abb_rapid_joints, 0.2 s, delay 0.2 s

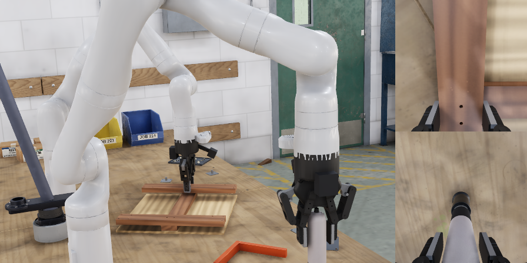R joints -66 37 -32 81 20 68 112, 404 -710 200, 0 0 -100, 99 -17 0, 42. L joints 23 38 -9 108 10 35 -9, 436 116 53, 0 0 -100, -50 -86 0, 43. Camera -75 -1509 584, 31 93 -21, 94 -33 -5
T_ROB_R: MoveAbsJ [-66.4,36.7,-31.7,81.2,19.7,67.9,112.4], vmax, fine, tool0;
T_ROB_R: g_MoveTo 41.6;
T_ROB_L: MoveAbsJ [23.1,37.9,-9.4,107.8,10.3,35.3,-8.7], vmax, fine, tool0;
T_ROB_L: g_MoveTo 43.0;

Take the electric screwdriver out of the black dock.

T_ROB_R: MoveAbsJ [-66.2,36.4,-31.6,81.6,20.0,67.5,112.1], vmax, fine, tool0;
T_ROB_R: g_MoveTo 22.4;
T_ROB_L: MoveAbsJ [23.5,38.5,-9.1,108.0,10.5,34.4,-9.0], vmax, fine, tool0;
T_ROB_L: g_MoveTo 33.5;
